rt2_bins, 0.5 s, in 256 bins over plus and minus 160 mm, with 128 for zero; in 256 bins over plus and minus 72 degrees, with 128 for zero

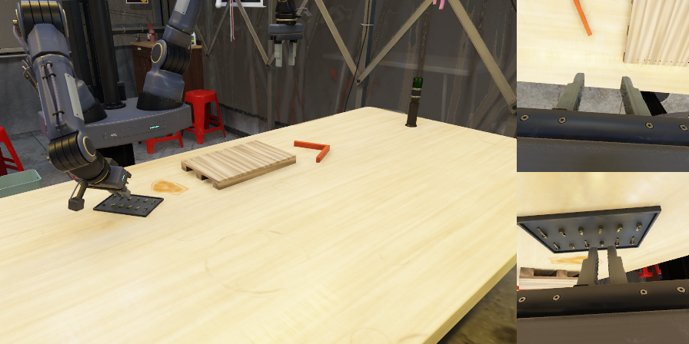R 470 -172 37, -42 52 -74, -78 -62 0, 12. L 399 450 302, 0 0 -100, 1 -100 0, 48. Base. Camera 1380 -455 477, -72 57 -40, 63 78 0

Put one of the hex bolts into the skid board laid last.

0 120 139 114 128 127 130 227 128 128 128 128 128 128 145 128 128 128
